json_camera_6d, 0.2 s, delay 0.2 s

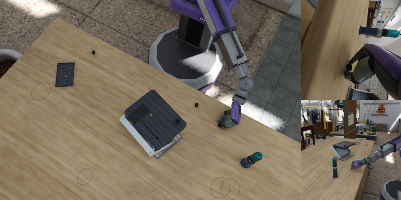R 358 121 1342, -73 48 48, 32 87 -38, 8, tips 15 29 122, 15 67 123, 7 37 87, -9 31 78, -18 32 70. Base. Camera 1300, -2 -39 -92
{"arm": {"position": [0.358, 0.121, 1.342], "rotation": [0.599, 0.126, 0.791, 0.320, 0.868, -0.381], "gripper": 0.008, "thumb": [0.015, 0.029, 0.122], "index": [0.015, 0.067, 0.123], "middle": [0.007, 0.037, 0.087], "ring": [-0.009, 0.031, 0.078], "little": [-0.018, 0.032, 0.070]}, "base": [0.000, 0.000, 0.000]}

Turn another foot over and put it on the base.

{"arm": {"position": [0.358, 0.120, 1.342], "rotation": [0.600, 0.126, 0.790, 0.320, 0.867, -0.381], "gripper": 0.000, "thumb": [0.015, 0.034, 0.121], "index": [0.016, 0.062, 0.123], "middle": [0.007, 0.035, 0.082], "ring": [-0.009, 0.030, 0.074], "little": [-0.017, 0.031, 0.067]}, "base": [0.000, 0.000, 0.000]}
